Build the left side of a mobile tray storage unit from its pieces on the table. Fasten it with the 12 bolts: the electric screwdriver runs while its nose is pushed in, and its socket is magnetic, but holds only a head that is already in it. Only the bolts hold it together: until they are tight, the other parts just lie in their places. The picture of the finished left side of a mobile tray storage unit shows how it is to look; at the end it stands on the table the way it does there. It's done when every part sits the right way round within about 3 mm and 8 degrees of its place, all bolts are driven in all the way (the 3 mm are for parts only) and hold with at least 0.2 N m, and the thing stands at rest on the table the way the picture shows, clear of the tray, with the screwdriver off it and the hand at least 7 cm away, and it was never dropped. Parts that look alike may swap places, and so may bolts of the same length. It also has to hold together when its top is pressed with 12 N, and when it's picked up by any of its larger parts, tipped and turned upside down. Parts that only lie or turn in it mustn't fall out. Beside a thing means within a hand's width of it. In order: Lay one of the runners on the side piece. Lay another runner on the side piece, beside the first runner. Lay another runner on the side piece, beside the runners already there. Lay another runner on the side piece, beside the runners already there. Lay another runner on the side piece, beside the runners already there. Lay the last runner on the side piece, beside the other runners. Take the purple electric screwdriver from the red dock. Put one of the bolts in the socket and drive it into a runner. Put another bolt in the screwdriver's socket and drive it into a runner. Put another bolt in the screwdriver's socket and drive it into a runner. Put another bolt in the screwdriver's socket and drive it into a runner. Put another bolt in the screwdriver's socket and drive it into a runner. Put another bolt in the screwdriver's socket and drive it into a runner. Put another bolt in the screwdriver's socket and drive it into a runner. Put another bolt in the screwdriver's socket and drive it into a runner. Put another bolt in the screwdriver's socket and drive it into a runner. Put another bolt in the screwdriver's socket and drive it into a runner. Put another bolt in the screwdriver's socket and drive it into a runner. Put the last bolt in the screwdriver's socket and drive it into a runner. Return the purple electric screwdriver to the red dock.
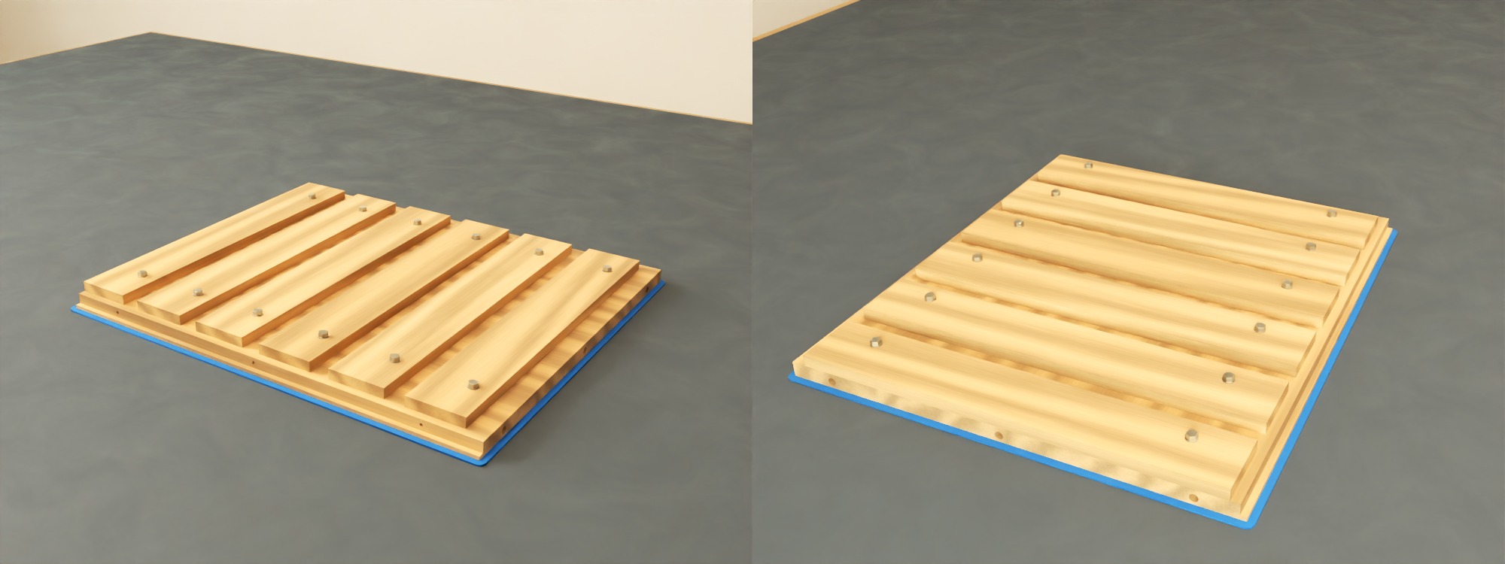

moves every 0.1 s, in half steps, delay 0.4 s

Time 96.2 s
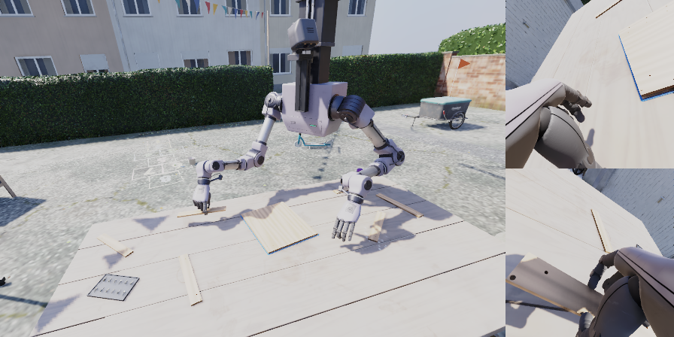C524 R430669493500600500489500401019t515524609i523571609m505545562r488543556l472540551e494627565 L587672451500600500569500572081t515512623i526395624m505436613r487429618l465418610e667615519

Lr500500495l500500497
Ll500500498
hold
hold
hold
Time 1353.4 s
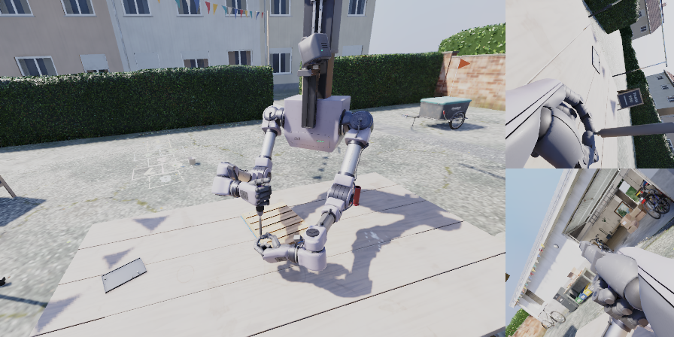C524 R514600428599495516516493401000t565596580i521535564m505532559r489529554l473537567e501632513 L496654427451489587581457540000t515459608i521448609m505456567r488458559l472461554e584635463

hold
hold
hold
hold
hold
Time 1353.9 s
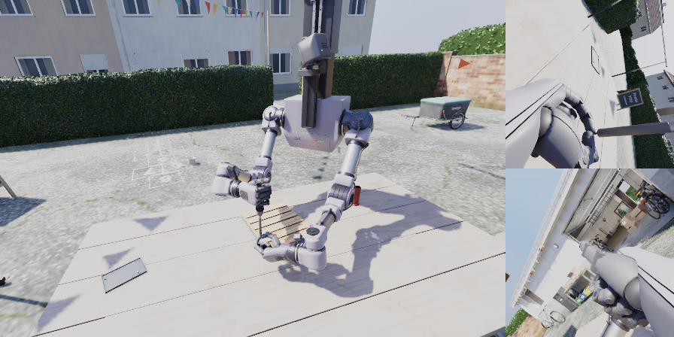C524 R514600428599495516516493401000t565596580i521535564m505532559r489529554l473537567e501632513 L497654427451489587581457540000t515459608i521448609m505456567r488458559l472461554e584636463

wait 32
L500498500
Lt501498499i500502499
Lt500499500i500501500
Lt500501500i500499500
hold
Lt500502500i500498500
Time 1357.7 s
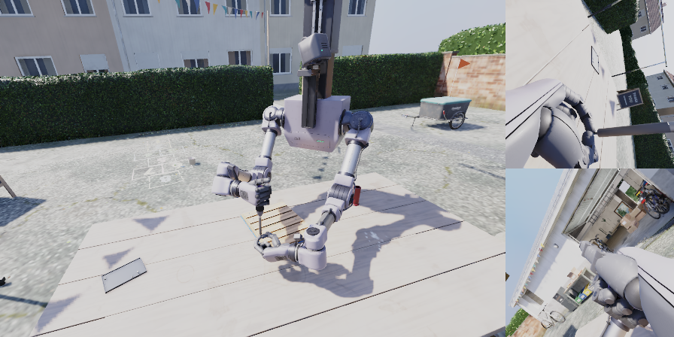C524 R514600428599495516516493401000t565596580i521535564m505532559r489529554l473537567e501632513 L497654427451489587581457540000t515459608i521448609m505456567r488458559l472461554e585636463

hold
Lt500504500i500496500
Lt501505500i501494500m500501503r500501502l500501502
Lt501505500m500501505r500501504l500501504
Lm500500505r500501505l500501504
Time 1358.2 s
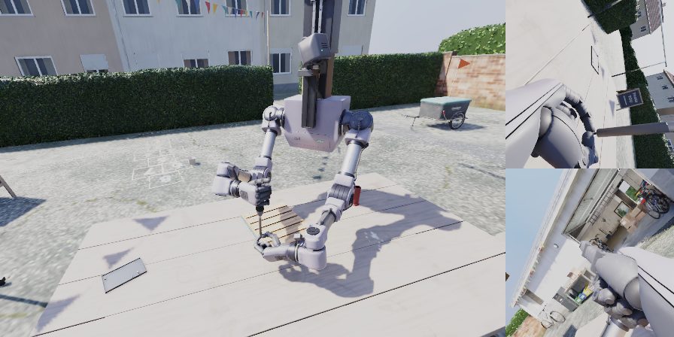C524 R514600428599495516516493401000t565596580i521535564m505532559r489529554l473537567e501632513 L497654427451489587581457540000t515460608i521447609m505456567r488458559l472461554e585636463

Lm500500504r500501504l500501504
Lm500500503
L500500498
L505502495r500500501
L512502495
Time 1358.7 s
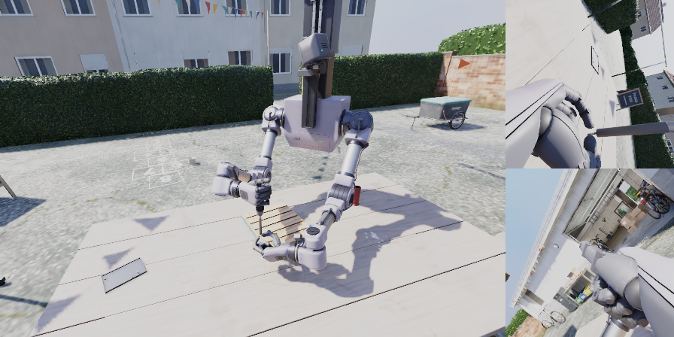C524 R514600428599495516516493401000t565596580i521535564m505532559r489529554l473537567e501632513 L497654427451489587581457540002t516466608i522441609m505456572r489460564l473462557e585636463

L520504493498500501500
R499500504 L524506496493498504500
R501504515500502502500 L524508502482498508500
R498510533500506502500 L521510513470498513500
R497518555500508500500 L518508529458496519500
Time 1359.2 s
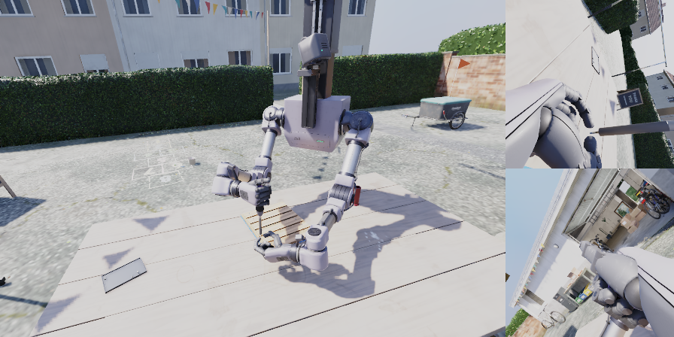C524 R514600428599495516516493401000t565596580i521535564m505532559r489529554l473537567e501632513 L500654425451490587581458541003t516466608i522441609m505456574r489460566l473462559e586636463

R492526576500512500500 L514510543449496525500
R492534593500514500500 L513510548444494527500
R493538603498516500500 L513508548441494531500
R495538606498516500500 L512508550441496529500
R494536608498516500500 L510508552441496529500
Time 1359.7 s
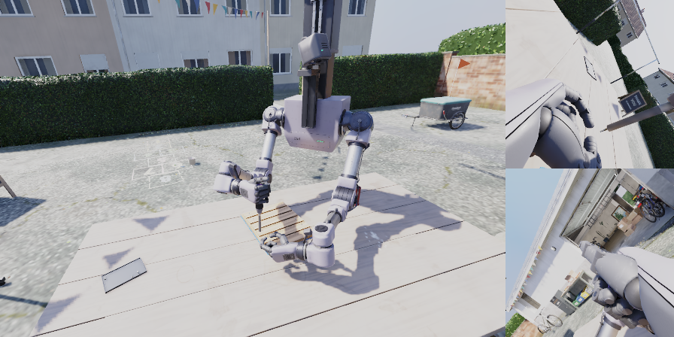C524 R513604438599495510510493401000t565596580i521535564m505532559r489529554l473537567e502640523 L504657430449508586584483552003t516466608i522441609m505456574r489460566l473462559e592643471

R492536607500516500500 L508510551441494531500
R491538597500514500500 L510512552441494529500
R494540577500510498500 L510512552440494528500
R495536552499508498500 L510512550442496527500
R498532526 L510512542448496526500
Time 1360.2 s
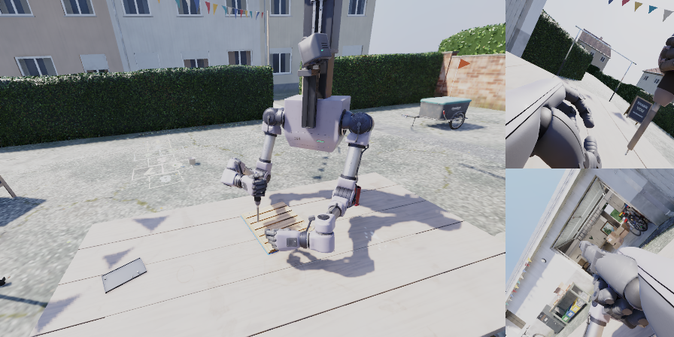C524 R512613465600495494494492400000t565596580i521535564m505532559r489529554l473537567e501651559 L507660442439536571579534551003t516466608i522441609m505456574r489460566l473462559e599651488

R498528510 L508508533458496521500
R500520502 L504506524470498515500
R498512500 L503504515481500510500
hold
hold
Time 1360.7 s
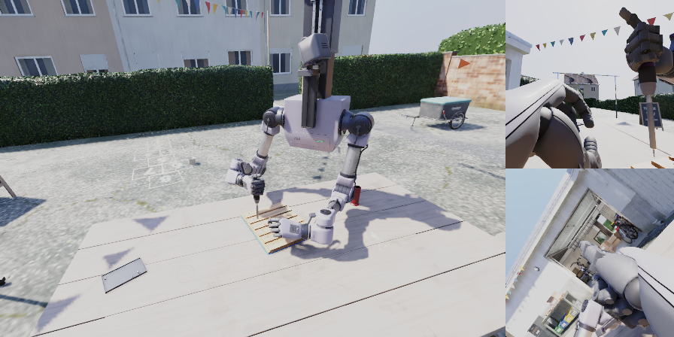C524 R511623477599494488487492401000t565596580i521535564m505532559r489529554l473537567e498650581 L509664454425548546564572528003t516466608i522441609m505456574r489460566l473462559e604654503

L500500500500500500500
R500500500
hold
hold
hold
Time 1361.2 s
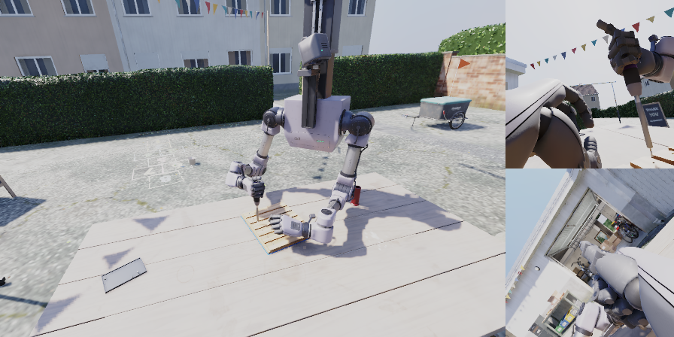C524 R511624477599494488487492401000t565596580i521535564m505532559r489529554l473537567e498650581 L510664455423549542560577522003t516466608i522441609m505456574r489460566l473462559e605654505

hold
hold
hold
hold
hold
hold
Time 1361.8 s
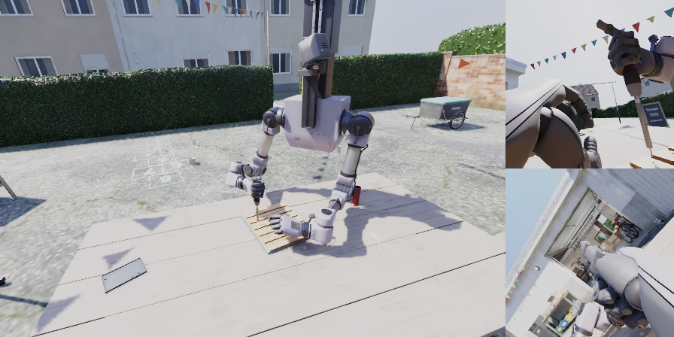C524 R511624478599494488487492401000t565596580i521535564m505532559r489529554l473537567e498650581 L510664456423549542560577522003t516466608i522441609m505456574r489460566l473462559e605654506

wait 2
R500502500
R499508498
R497510497
R498508500
Rt499500500
R500504500
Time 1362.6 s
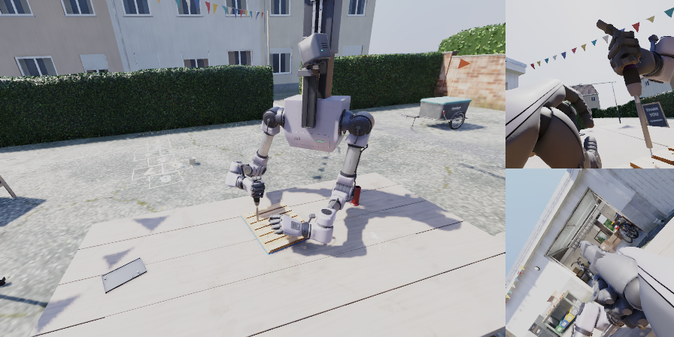C524 R511625478599494488487492401000t565596580i521535564m505532559r489529554l473537567e498650581 L510664455423549542560577522003t516466608i522441609m505456574r489460566l473462559e605654505

R500504500t497501499
Rt495502499
R500502500t494503499
Rt494503499 L498500500
hold
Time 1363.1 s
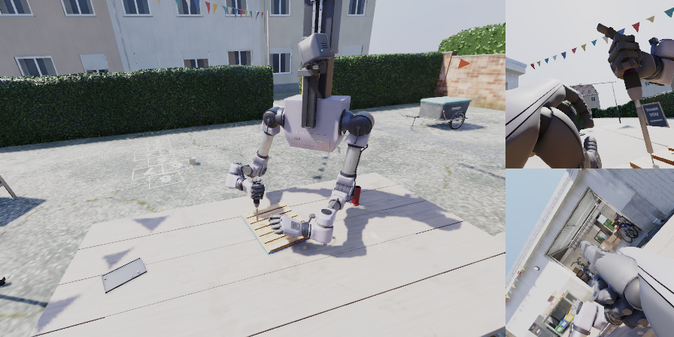C524 R510627477599494488487492401000t564596580i521535564m505532559r489529554l473537567e499650581 L510664456423549542560577522003t516466608i522441609m505456574r489460566l473462559e605654505

Rt497501499
hold
hold
R500502500
R500504500t499500500
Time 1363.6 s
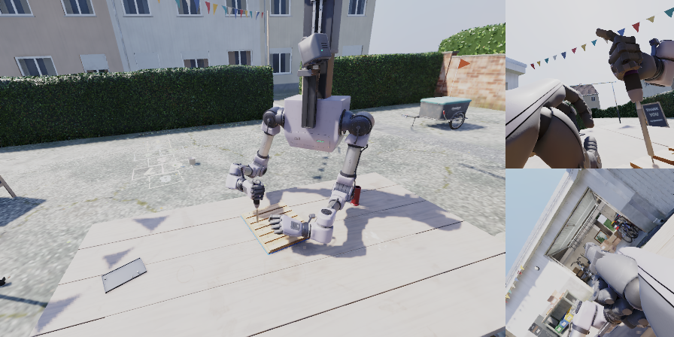C524 R511627477599494488487492401000t555600578i521535564m505532559r489529554l473537567e499650581 L510664455423549542560577522003t516466608i522441609m505456574r489460566l473462559e605654505

R500508500
R500508500
R500508500
R498508500
R498510500
hold
R500506500
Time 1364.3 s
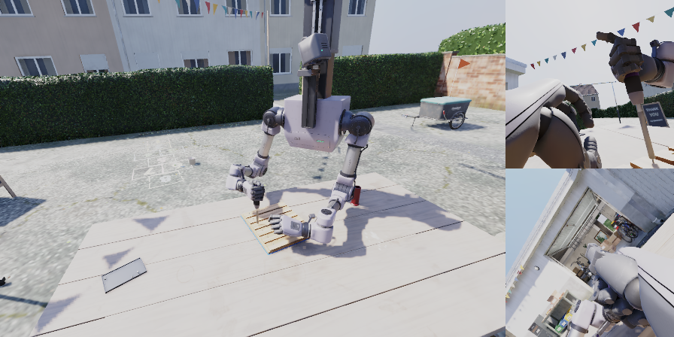C524 R511629477599494488487492401000t554600578i521535564m505532559r489529554l473537567e500650581 L510664455423549542560577522003t516466608i522441609m505456574r489460566l473462559e605654505

hold
R500506500
hold
R498508500
hold
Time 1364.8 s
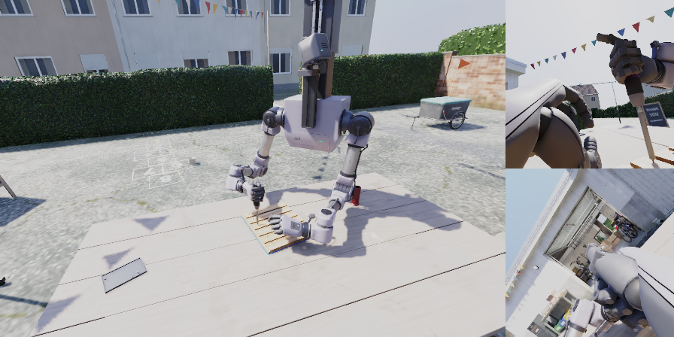C524 R511630477599495488488492401000t554600578i521535564m505532559r489529554l473537567e500650581 L510664455423549542560577522003t516466608i522441609m505456574r489460566l473462559e605654505

hold
hold
hold
R500506502
hold
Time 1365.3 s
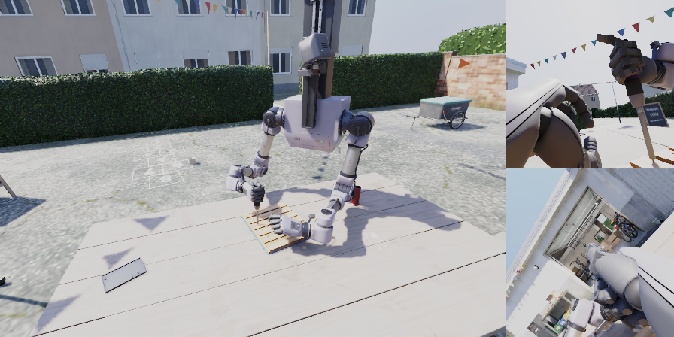C524 R511630477599495488488492401000t554600578i521535564m505532559r489529554l473537567e500650580 L510664455423549542560577522003t516466608i522441609m505456574r489460566l473462559e605654505

hold
R498508500
hold
R498506500
hold
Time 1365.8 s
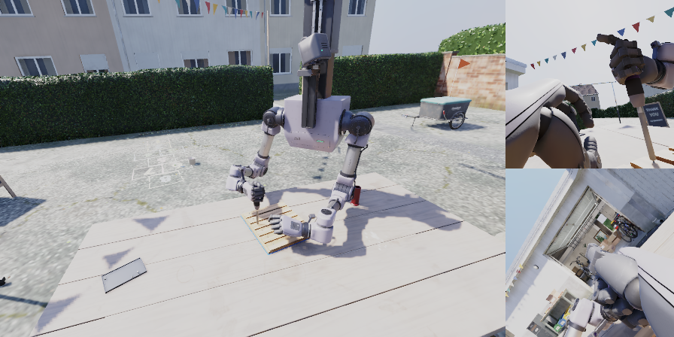C524 R511630477599495488488492401000t554600578i521535564m505532559r489529554l473537567e500650581 L509664455423549542560577522003t516466608i522441609m505456574r489460566l473462559e605654505

hold
hold
R498508500
hold
hold
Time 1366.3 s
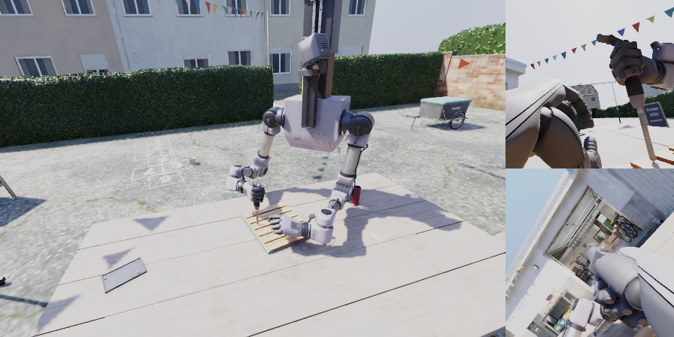C524 R511630477599495488488492401000t554600578i521535564m505532559r489529554l473537567e500650581 L510664455423549542560577522003t516466608i522441609m505456574r489460566l473462559e605654505

hold
hold
hold
hold
hold
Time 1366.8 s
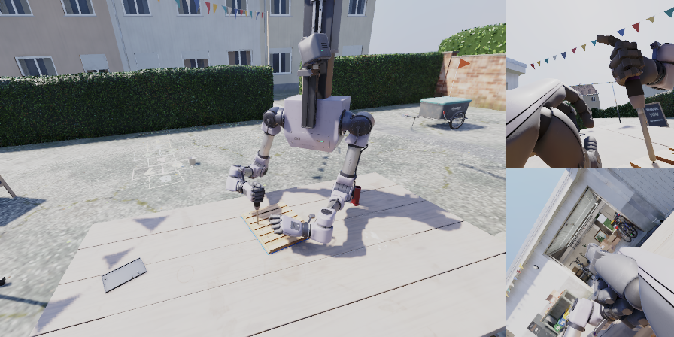C524 R511630477599495488488492401000t554600578i521535564m505532559r489529554l473537567e500651580 L510664455423549542560577522003t516466608i522441609m505456574r489460566l473462559e605654505

R498508501
hold
hold
R500506500
hold
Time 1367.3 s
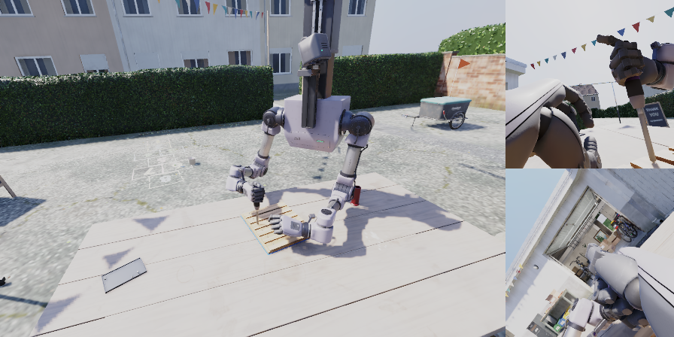C524 R511631477599495488488492401000t554600578i521535564m505532559r489529554l473537567e500651581 L510664455423549542560577522003t516466608i522441609m505456574r489460566l473462559e605654505

hold
R498508500
hold
hold
hold
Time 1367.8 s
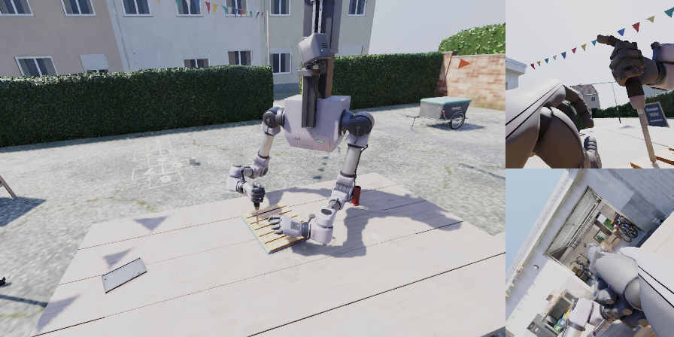C524 R511631477599495488488492401000t554600578i521535564m505532559r489529554l473537567e500651581 L510664455423549542560577522003t516466608i522441609m505456574r489460566l473462559e605654505

hold
hold
hold
R498508501
hold
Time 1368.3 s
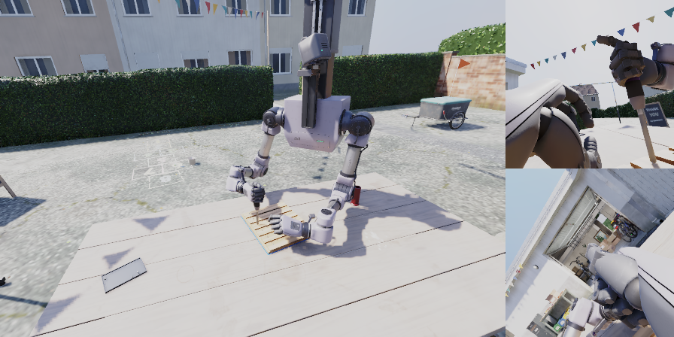C524 R511631477599495488488492401000t554600578i521535564m505532559r489529554l473537567e500651580 L509664455423549542560577522003t516466608i522441609m505456574r489460566l473462559e605654505

hold
hold
hold
hold
hold
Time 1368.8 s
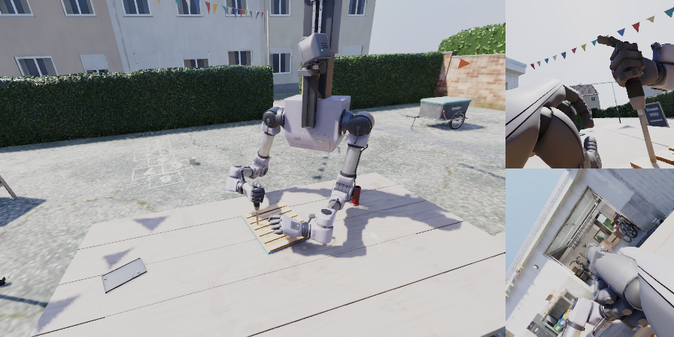C524 R511631477599495488488492401000t554600578i521535564m505532559r489529554l473537567e500651581 L509664455423549542560577522003t516466608i522441609m505456574r489460566l473462559e605654505

hold
R498508500
hold
hold
hold
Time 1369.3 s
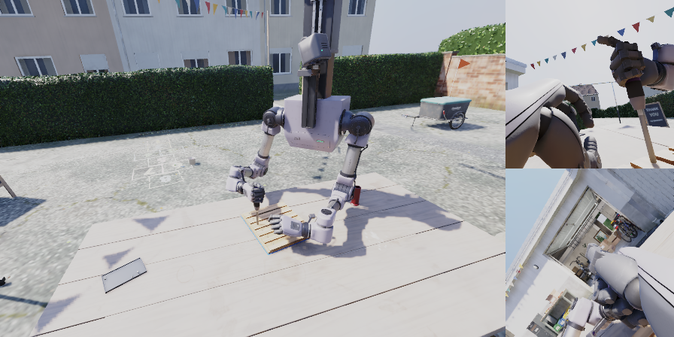C524 R511631477599495488488492401000t554600578i521535564m505532559r489529554l473537567e500651581 L510664455423549542560577522003t516466608i522441609m505456574r489460566l473462559e605654505

Rl500500498
Rt501500500r500501497
hold
hold
hold
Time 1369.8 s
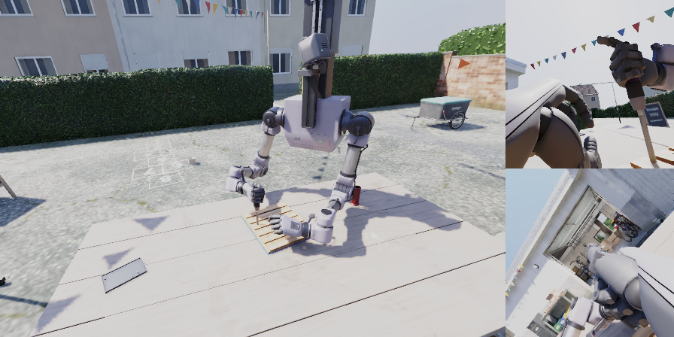C524 R511631477599495488488492401000t554600578i521535563m505531558r489529554l473536567e500651580 L509664455423549542560577522003t516466608i522441609m505456574r489460566l473462559e605654505

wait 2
R500504502
R500500502
R500496502
R498492500
R498486500
R500478500
R500472502
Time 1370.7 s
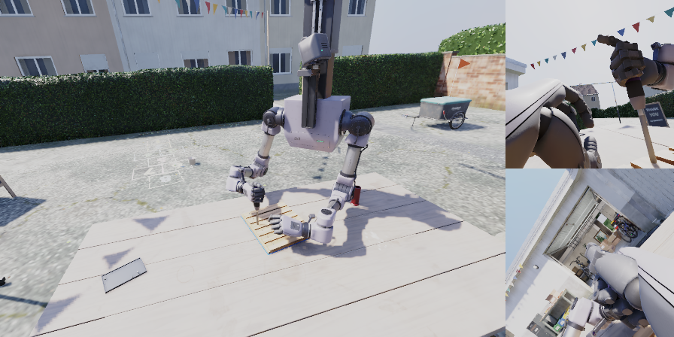C524 R511631477599495488488492401000t555599578i521535563m505531558r489529554l473536567e500650581 L510664455423549542560577522003t516466608i522441609m505456574r489460566l473462559e605654505

R500474502
R498476500
R498478500
hold
hold
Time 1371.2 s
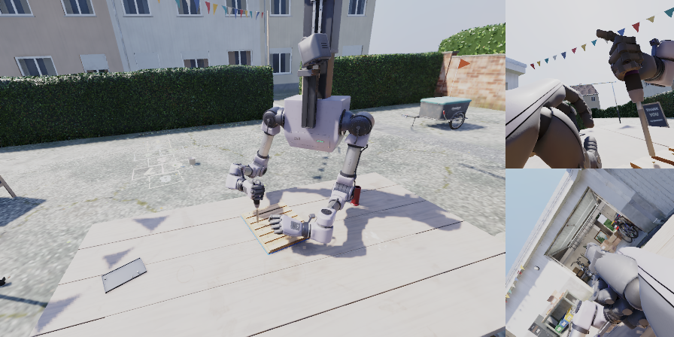C524 R511625478599494488488492401000t555599578i521535564m505531558r489529554l473536566e498650581 L510664455423549542560577522003t516466608i522441609m505456574r489460566l473462559e605654505

R500500500
hold
hold
hold
hold
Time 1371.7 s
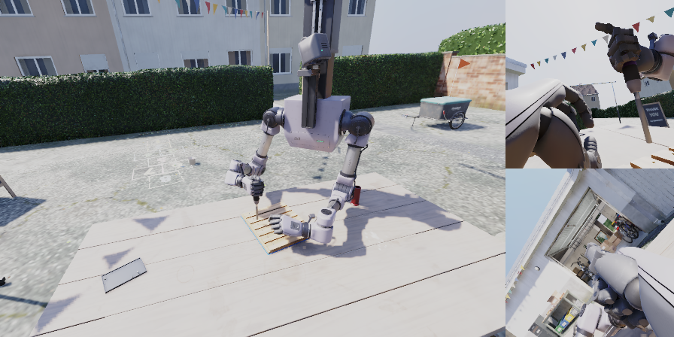C524 R510623478599494488487492401000t555599578i521535564m505531558r489529554l473536566e497649581 L510664455423549542560577522003t516466608i522441609m505456574r489460566l473462559e605654505

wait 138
R499498498 L505500497500500498500
R495494497 L515498491504500493500t500497499i500503499m500500499r500500499l500500499
R491490494500502502500 L531496481508502485500t501495498i500505497m500500497r500500497l500500497
R491488494 L551492469512502478500t501494498i500506497
R490486491 L568490459517500471500t499501501i500499501m500500501r500500501l500500501
R482480487 L584490452521498466500t499503502
R477476486500502500500 L589490448522496462500
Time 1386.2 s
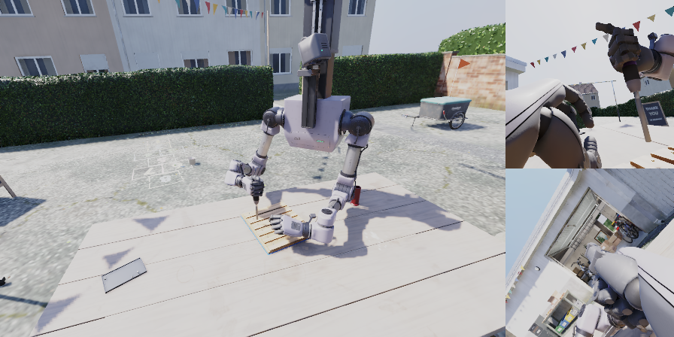C524 R510622477599494488487492401000t555599578i521535564m505531558r489529554l473536566e496649580 L512664454425551543563574523001t516465607i522442609m505456574r489460565l473462559e607654504

R473472485 L592488444523494458500m500500501l500500501
R473470483500502502500 L591488446525492459500
R469466482500504502500 L593488449525488459500
R466464479 L591486448522486460500
R464462481500502500500 L589486448520484460500
